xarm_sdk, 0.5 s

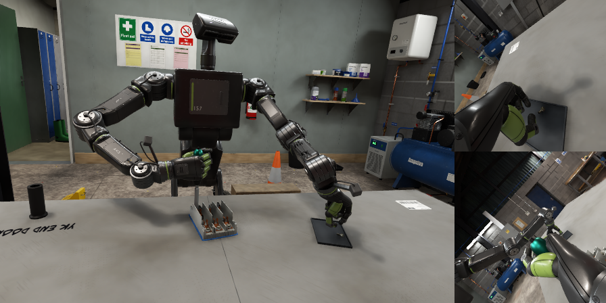R 380 -34 199, -67 73 9, 74 66 14, 0, tips 35 64 103, 20 38 68, 6 37 68, -9 33 63, -22 31 60. L 583 336 28, 0 0 -100, 36 -93 0, 6, tips 18 -32 107, 18 -62 108, 6 -43 74, -10 -40 66, -21 -39 60. Base. Camera 1237 -176 441, -94 22 -25, 21 98 6
right.set_servo_cartesian([380.2, -34.4, 198.5, 58.0, -80.5, -105.8])
right.set_gripper_position(0)
right.move_thumb(34.7, 63.8, 102.7)
right.move_index(20.2, 37.9, 67.5)
right.move_middle(5.6, 36.8, 68.0)
right.move_ring(-9.1, 32.7, 63.0)
right.move_little(-21.9, 31.1, 60.4)
left.set_servo_cartesian([582.8, 336.3, 28.1, -179.8, -0.1, 20.9])
left.set_gripper_position(56)
left.move_thumb(17.6, -31.5, 106.7)
left.move_index(18.0, -62.3, 107.7)
left.move_middle(6.2, -43.4, 73.8)
left.move_ring(-9.9, -40.4, 65.7)
left.move_little(-21.4, -38.7, 59.9)
base.move(0.0, 0.0, 0.0)

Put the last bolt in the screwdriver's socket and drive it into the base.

right.set_servo_cartesian([380.3, -34.4, 198.8, 59.7, -80.6, -107.5])
right.move_thumb(34.1, 64.3, 102.3)
right.move_index(20.7, 46.7, 57.3)
right.move_middle(5.5, 45.4, 58.3)
right.move_ring(-10.6, 42.8, 53.3)
right.move_little(-21.5, 39.9, 48.3)
left.set_servo_cartesian([589.3, 339.5, 38.0, -180.2, 0.0, 15.9])
left.set_gripper_position(69)
left.move_thumb(17.6, -30.5, 106.7)
left.move_index(18.0, -63.3, 107.7)
left.move_middle(6.4, -43.5, 74.2)
left.move_ring(-9.9, -40.5, 65.7)
left.move_little(-21.2, -38.7, 60.0)
base.move(-0.1, 0.2, 0.0)
